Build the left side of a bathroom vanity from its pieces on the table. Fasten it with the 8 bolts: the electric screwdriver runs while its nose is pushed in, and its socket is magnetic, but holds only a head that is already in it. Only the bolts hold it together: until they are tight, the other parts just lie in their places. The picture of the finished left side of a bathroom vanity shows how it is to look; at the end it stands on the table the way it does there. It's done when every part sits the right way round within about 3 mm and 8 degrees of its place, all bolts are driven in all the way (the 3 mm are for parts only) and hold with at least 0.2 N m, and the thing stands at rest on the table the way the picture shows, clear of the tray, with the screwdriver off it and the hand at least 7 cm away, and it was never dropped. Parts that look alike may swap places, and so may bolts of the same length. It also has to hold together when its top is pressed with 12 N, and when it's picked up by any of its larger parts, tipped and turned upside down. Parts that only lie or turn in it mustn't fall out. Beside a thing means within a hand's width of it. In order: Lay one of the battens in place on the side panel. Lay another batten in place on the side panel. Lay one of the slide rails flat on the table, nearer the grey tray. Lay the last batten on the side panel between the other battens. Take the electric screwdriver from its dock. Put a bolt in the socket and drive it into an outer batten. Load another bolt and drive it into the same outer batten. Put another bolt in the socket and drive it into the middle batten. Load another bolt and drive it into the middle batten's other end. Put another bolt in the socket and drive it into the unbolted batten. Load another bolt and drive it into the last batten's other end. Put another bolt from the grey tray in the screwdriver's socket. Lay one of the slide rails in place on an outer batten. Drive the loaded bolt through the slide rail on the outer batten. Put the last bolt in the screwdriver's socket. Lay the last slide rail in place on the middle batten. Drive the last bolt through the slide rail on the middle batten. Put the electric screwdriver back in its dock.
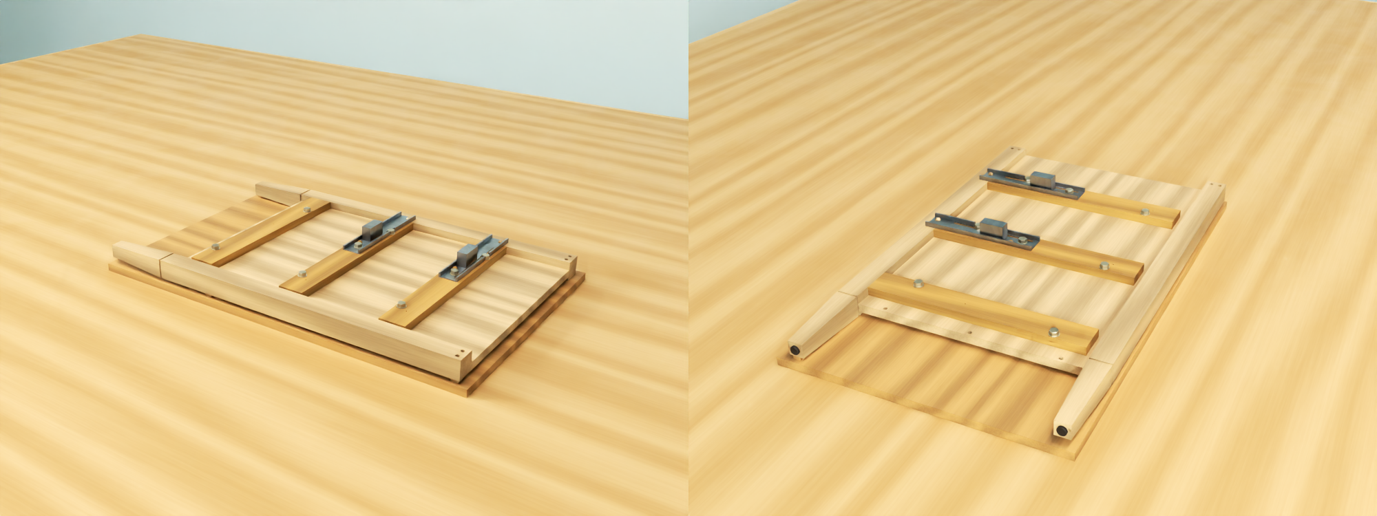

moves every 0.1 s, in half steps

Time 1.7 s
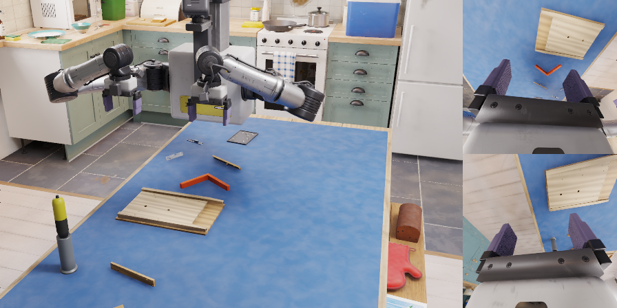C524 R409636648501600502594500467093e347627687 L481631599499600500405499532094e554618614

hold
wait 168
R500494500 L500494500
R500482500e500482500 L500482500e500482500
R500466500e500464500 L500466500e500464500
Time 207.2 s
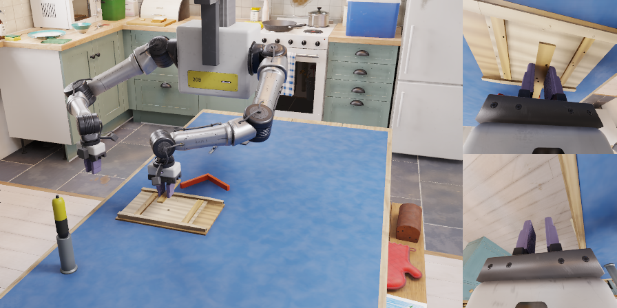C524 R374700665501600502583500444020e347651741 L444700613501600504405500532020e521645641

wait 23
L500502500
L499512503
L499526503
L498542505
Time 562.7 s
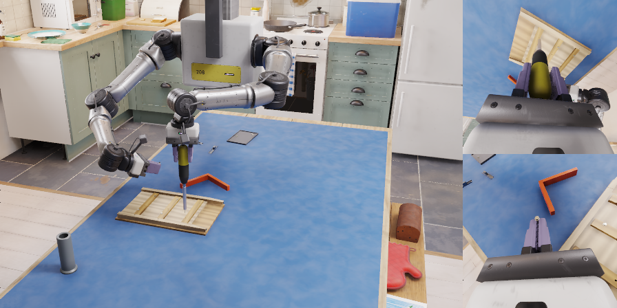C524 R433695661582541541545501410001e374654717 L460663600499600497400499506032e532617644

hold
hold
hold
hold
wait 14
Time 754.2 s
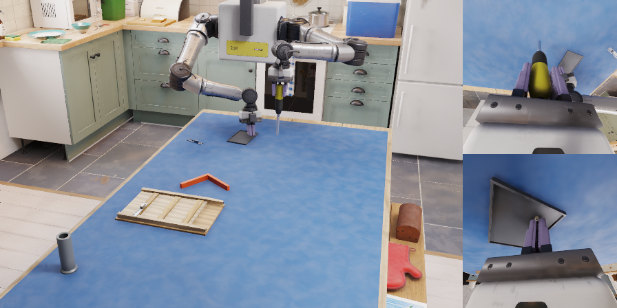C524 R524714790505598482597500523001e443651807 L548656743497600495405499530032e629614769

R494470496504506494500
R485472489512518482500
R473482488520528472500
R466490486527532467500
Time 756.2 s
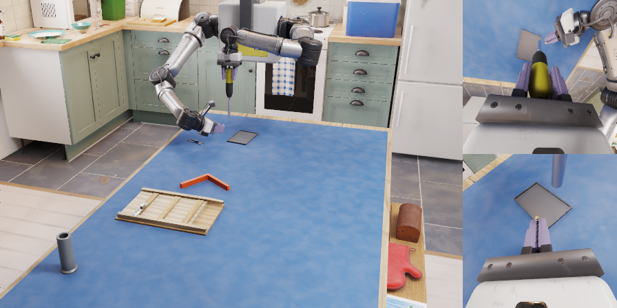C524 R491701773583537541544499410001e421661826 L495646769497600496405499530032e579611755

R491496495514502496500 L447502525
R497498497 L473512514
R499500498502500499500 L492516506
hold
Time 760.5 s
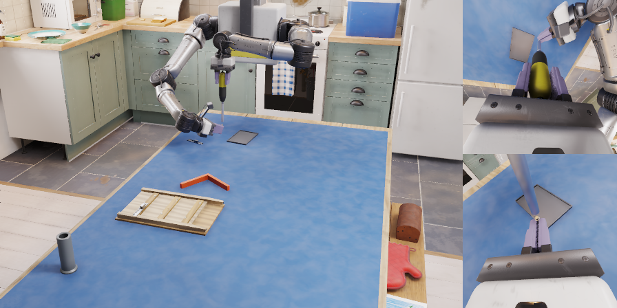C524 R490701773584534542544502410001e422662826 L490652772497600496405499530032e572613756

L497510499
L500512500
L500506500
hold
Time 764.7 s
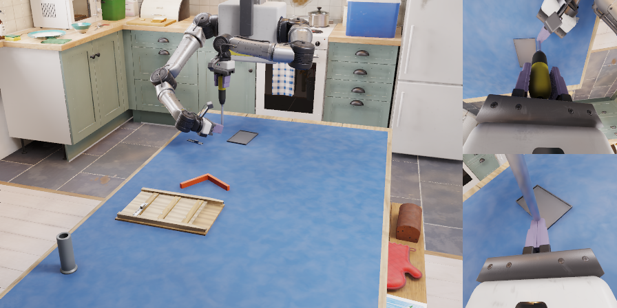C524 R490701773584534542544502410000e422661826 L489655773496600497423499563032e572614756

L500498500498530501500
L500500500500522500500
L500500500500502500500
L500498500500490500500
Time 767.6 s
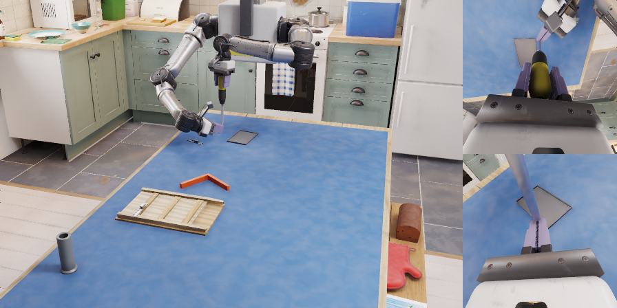C524 R490700773584534542544502410001e422661826 L489655773496600496421499561032e572614756

L502498499500476500500
L500498500500482500500
hold
hold
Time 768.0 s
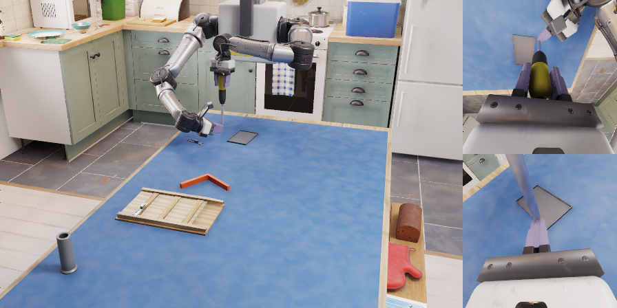C524 R490701773584534542544502410000e422661826 L489654773497600496414499550032e572614756

hold
hold
hold
hold
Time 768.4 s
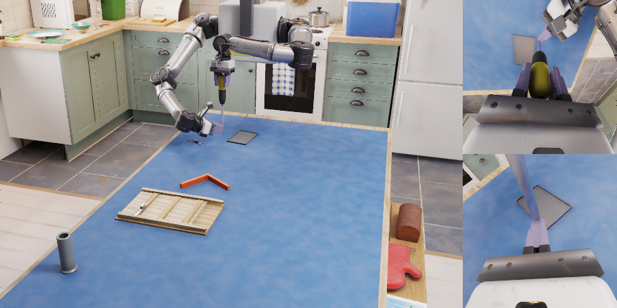C524 R490701773584534542544502410000e422661826 L489654773497600496414499551032e572614756

hold
L499498498501500502500
hold
hold
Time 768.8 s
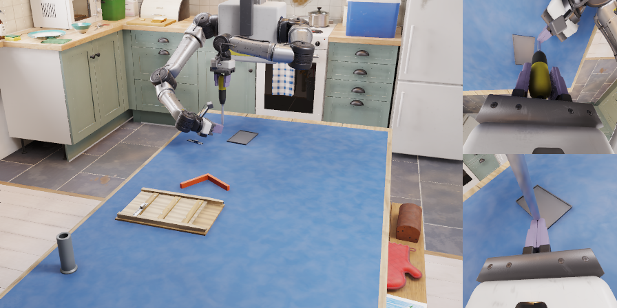C524 R490701773584534542544502410000e422661826 L490654772497600496414499550032e572615756

hold
hold
L500500500
hold
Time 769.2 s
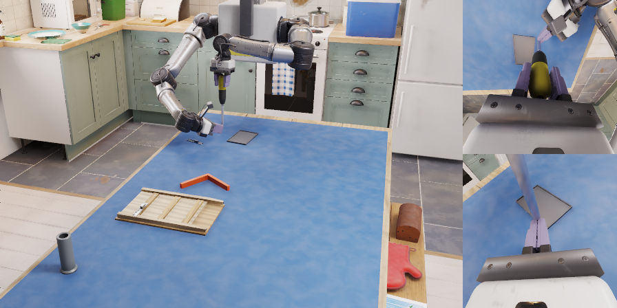C524 R490701773584534542544502410000e422661826 L490654772497600496414499550032e572614756

R500500500500500500514
R500500500500500500510
hold
hold
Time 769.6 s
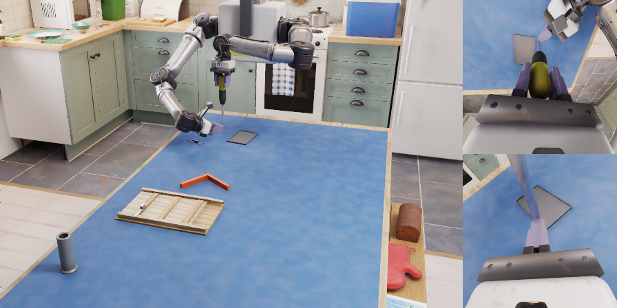C524 R490700773584534542544502410000e422661826 L490655772497600497414499551032e572615756

hold
hold
R500502500
R500506500
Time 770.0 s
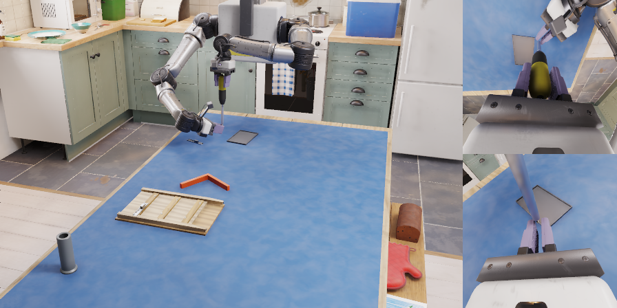C524 R490701773584534542544502410009e422661826 L489655772496600496414498550032e572615756

R502510499
R500514500
R500518500
R500516500
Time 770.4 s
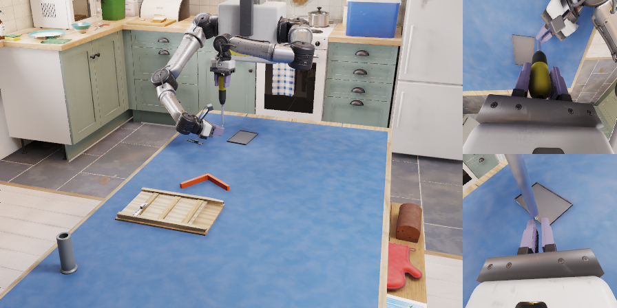C524 R490703773584534542544502410009e424663826 L489655772496600496414498550032e572615756

R500510500
R500506500
hold
hold
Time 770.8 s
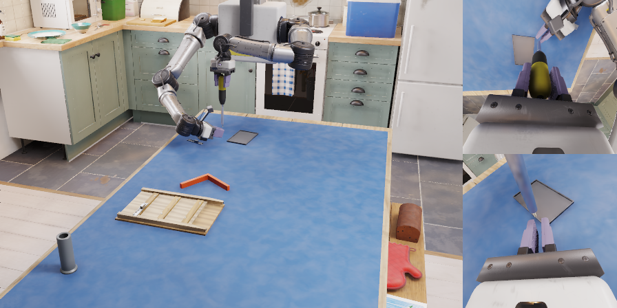C524 R490705773584534542544502410009e424663826 L489655772496600496414498550032e572615756

hold
hold
hold
hold
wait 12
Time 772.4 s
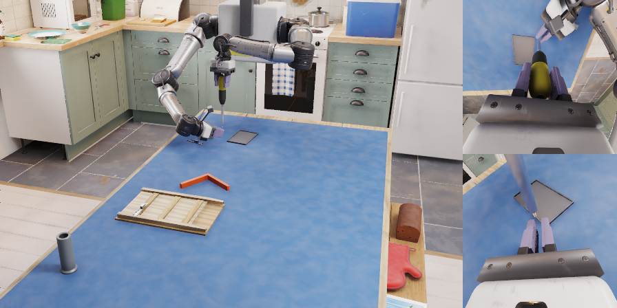C524 R490705773584534542544502410009e424663826 L489655772496600496414498550032e572615756

hold
hold
R497500497501500502500 L502492499
R486504493500502504500 L506482498
R477506492503504512535 L518478490
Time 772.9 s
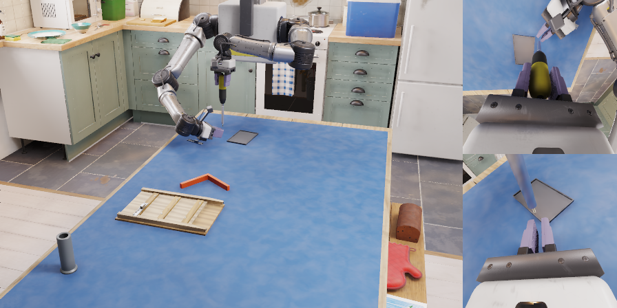C524 R489706772584535541543503410009e424663825 L490653772496600496414498550032e573614756

R472502497507508525500 L544488477
R473498498508512538500 L571498463
R471496499509518546500 L586504457
R470494502508520549500 L590506455e595498507
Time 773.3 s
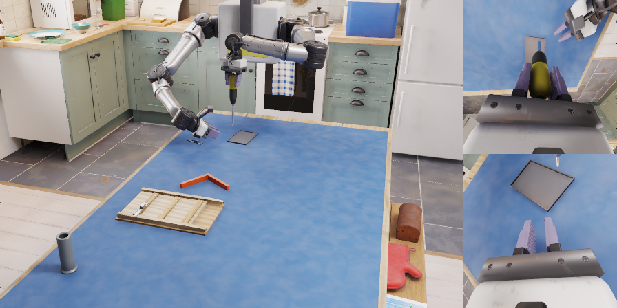C524 R483706772576554537532518407023e417657826 L504652765496600496414498551032e587614756

R467494503508522549500 L590508455499500498500
R467494503505526548500 L590506457
R468494501504528546500 L590506457
R468494501503528547500 L590506455
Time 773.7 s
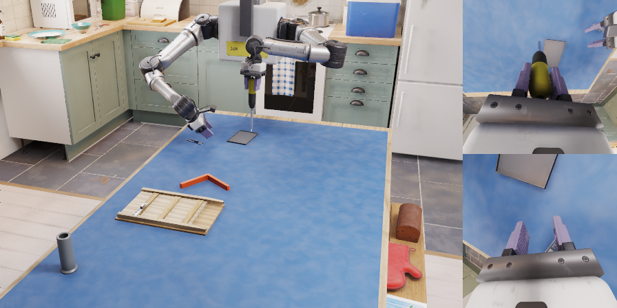C524 R477704772560575528509529405044e409647827 L521654757496600496414499551032e608614759

R468492501500530546500 L589506453e585496531
R468492501499532544500 L585506455498500501500
R467492499497534543500 L576506463
R466492502494534542500 L560504472
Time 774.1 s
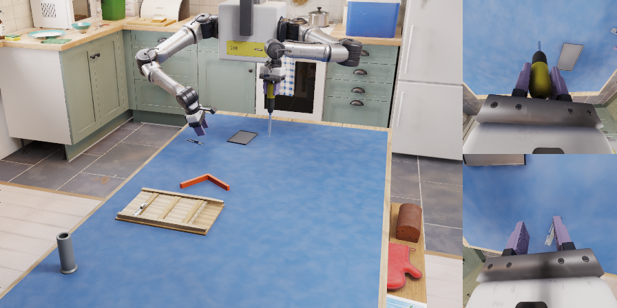C524 R470703772534593515473525407044e404638826 L542656746496600495414499551032e625614766

R466490502491534539500 L540500481
R468490501490534537500 L523498488
R474492500489530531500
R480494500491524524500e498480494
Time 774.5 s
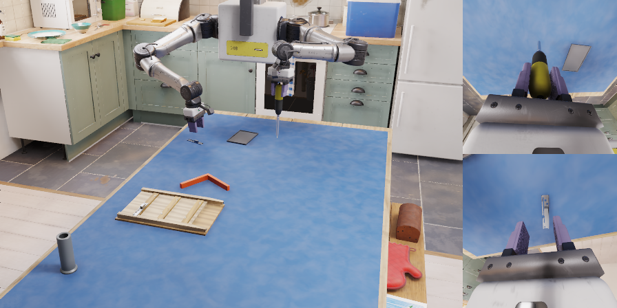C524 R463701773509600502446507416044e402632826 L548656743496600495414499551032e629614769

R485494500494516518500
R491496499498510510500
hold
hold
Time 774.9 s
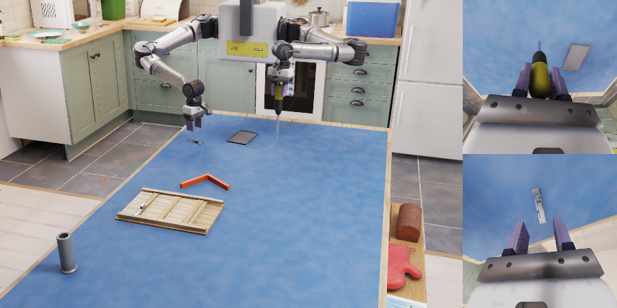C524 R461700773501600499439500421044e402630825 L548656743496600495414499551032e629614769

hold
hold
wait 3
R500500500498500501500
hold
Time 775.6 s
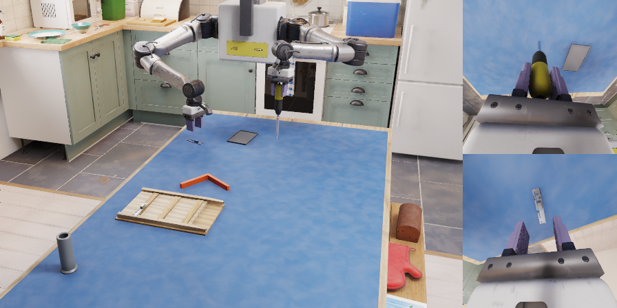C524 R461700773501600498439499421044e402630825 L548656743496600495414499551032e629614769

hold
hold
hold
hold
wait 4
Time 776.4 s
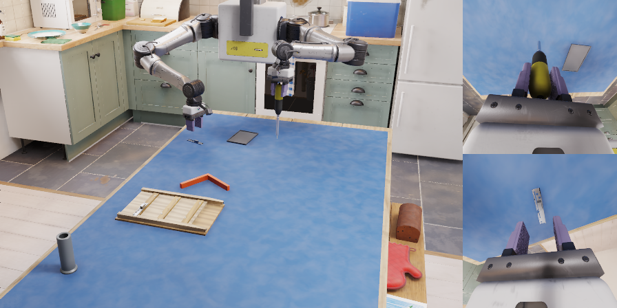C524 R461700773501600498439499421044e402630825 L548656743496600495414499551032e629614769

hold
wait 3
R499500498500500500475
R501508497
R505518496
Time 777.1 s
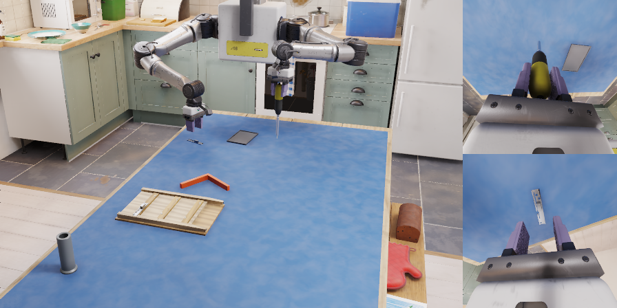C524 R461701772501600498439499421044e402630825 L548656743496600495414499551032e629614769

R508534492
R509546490
R508548492
R505540496
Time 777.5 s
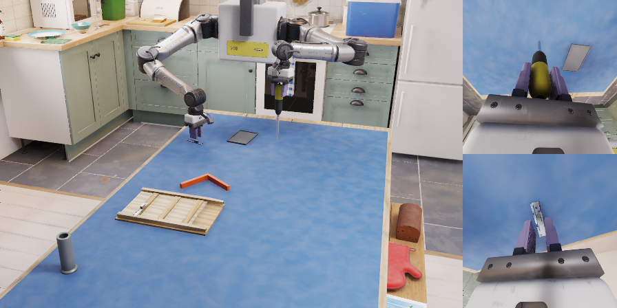C524 R462710771501600499439499421019e406635823 L548656743496600495414499551032e629614769

R502532499
R502524499
R500514500
R500506500
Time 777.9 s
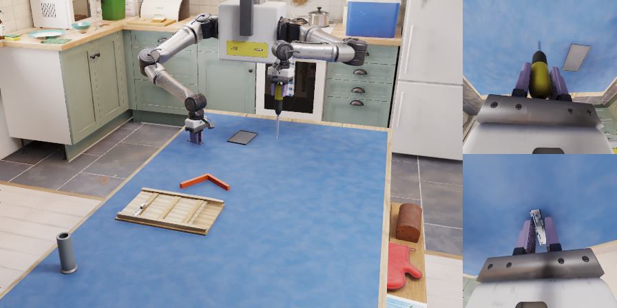C524 R463715771501600498439499421019e407638823 L548656743496600495414499551032e629614769

hold
hold
hold
hold
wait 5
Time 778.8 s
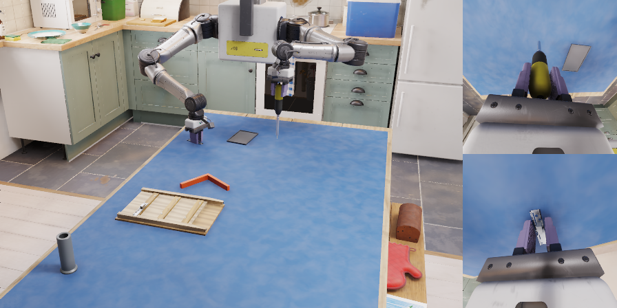C524 R463715771501600498439499421019e407638823 L548656743496600495414499551032e629614769

hold
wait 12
R499500498500500500480
hold
hold
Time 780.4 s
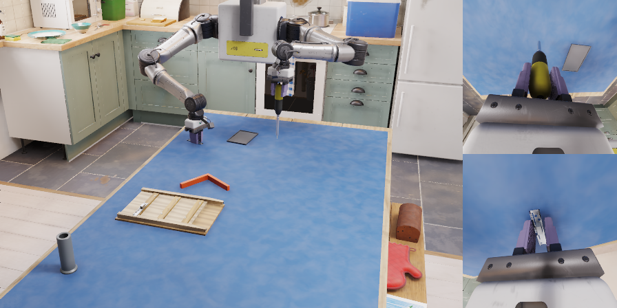C524 R463716771501600498439499421019e407638823 L548656743496600495414499551032e629614769

hold
hold
hold
hold
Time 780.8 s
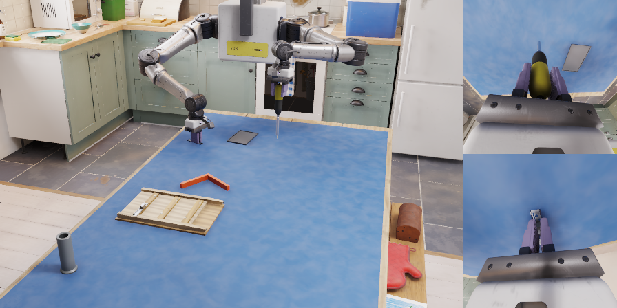C524 R463715771501600498439499421006e407638823 L548656743496600495414499551032e629614769

hold
R500492500
R500478500
R502464495500492500500
R509456485500478500500
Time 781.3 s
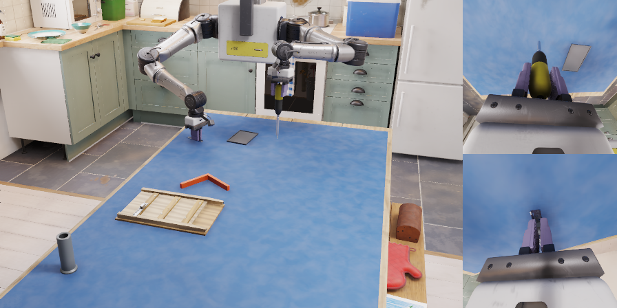C524 R463711770501600498440499420006e407636823 L548656743496600495414499551032e629614769

R517460478500462500500
R522472471500450500500
R525484467500446500500
R526488465500444500500
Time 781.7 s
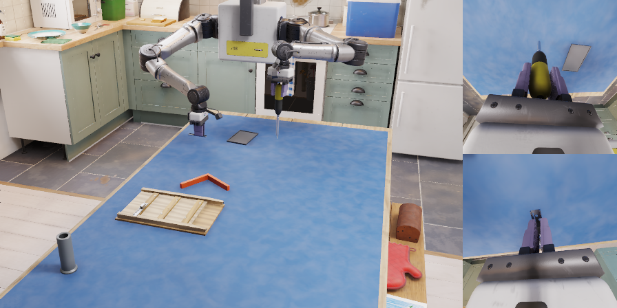C524 R467705765501600499471499404006e410632818 L548656743496600495414499551032e629614769

R524486466500444500500
R523486466498444501500
R523488466498442501500
R524488466500442500500
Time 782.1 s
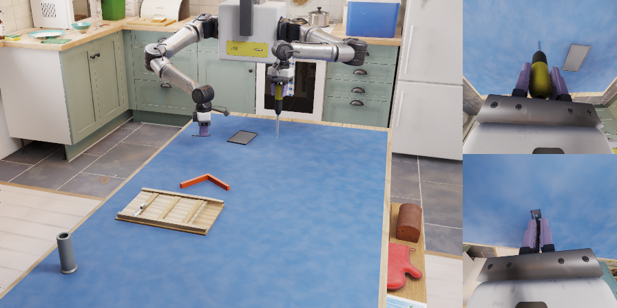C524 R473702758502600499514499401006e417630812 L548656743496600495414499551032e629614769

R524486466500444500500
R524486466500444500500
R524488466500442500500
R524488466498442501500
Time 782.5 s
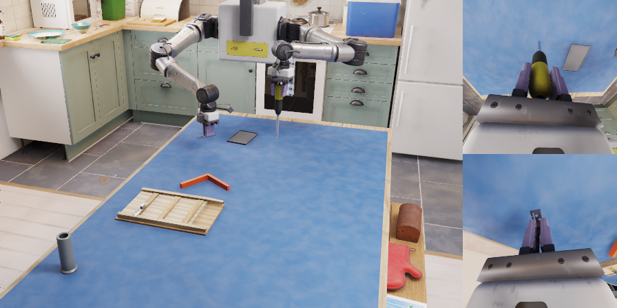C524 R478699750502600500555499416006e424628807 L548656743496600495414499551032e629614769

R524486466498442501500
R524486466500444500500
R523488468500448500500
R520490472498454501500
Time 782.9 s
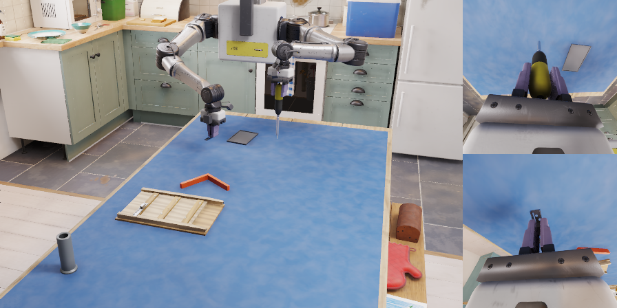C524 R482697744502600500582499442006e431627802 L548656743496600495414499551032e629614769

R517492478498462501500
R511494485500474500500
R507496491500484500500
hold
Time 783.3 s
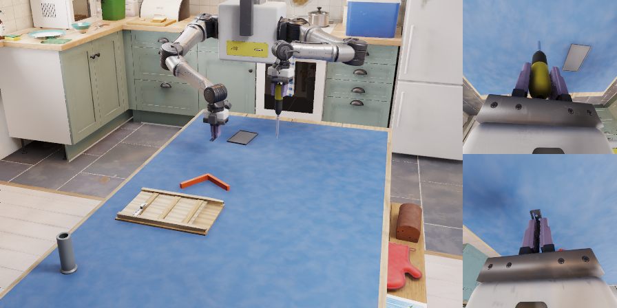C524 R485695740501600500594499465006e436626800 L548656743496600495414499551032e629614769

R500500500
hold
hold
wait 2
B504500500
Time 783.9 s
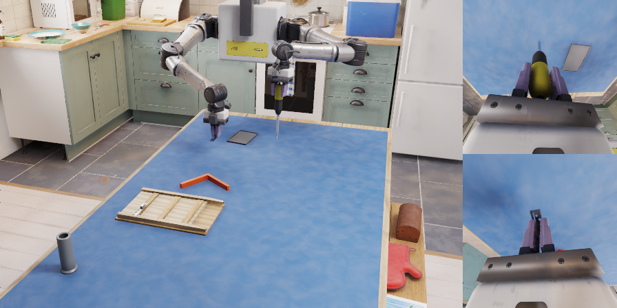C524 R485695740501600500594499466006e436626800 L548656743496600495414499551032e629614769

B510501500
B518501500
B527500500
B535500500
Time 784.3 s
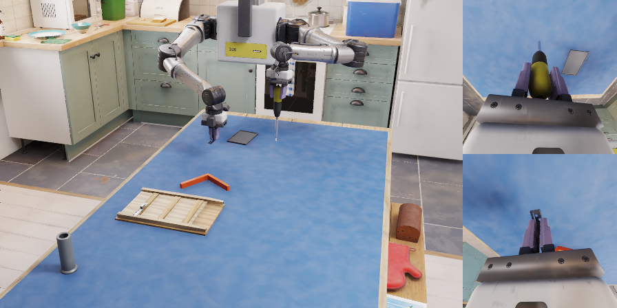C524 R483695731501600500594499466006e434626793 L545656735496600495414499551032e627614762

B541500500
B547500500
B553501500
B558501500
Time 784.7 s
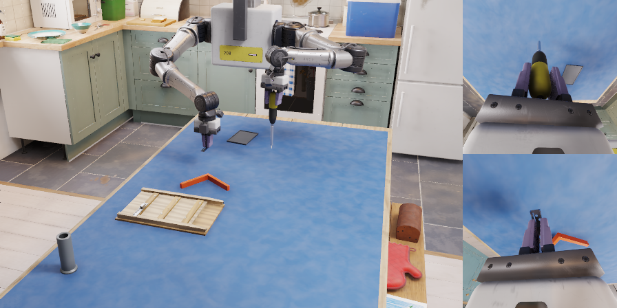C524 R476695711501600500594499466006e427626774 L539656714496600495414499551032e621614742

B562500501
B566500501
B568501500
B569501500
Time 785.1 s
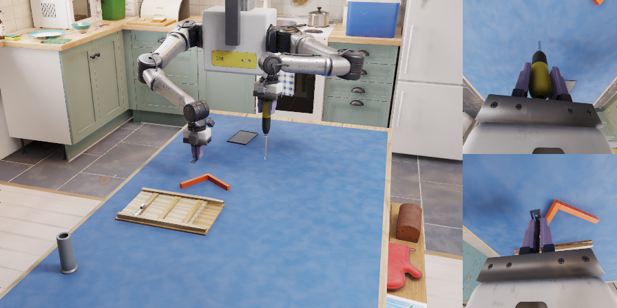C524 R467695683501600500594499466006e419626747 L530656686496600495414499551032e612614715

B571500500
B571500500
B569500500
B567500500
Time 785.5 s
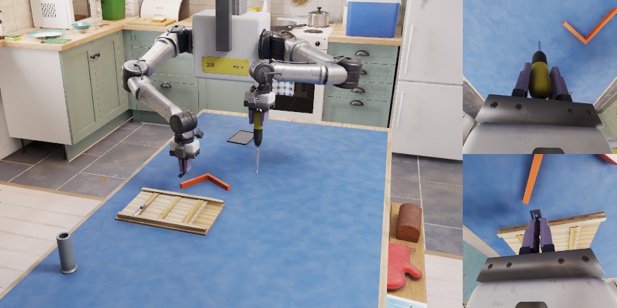C524 R458695653501600500594499466006e409626718 L520656657496600495414499550032e603614686

B564501500
B560501500
B556500501
B550500501
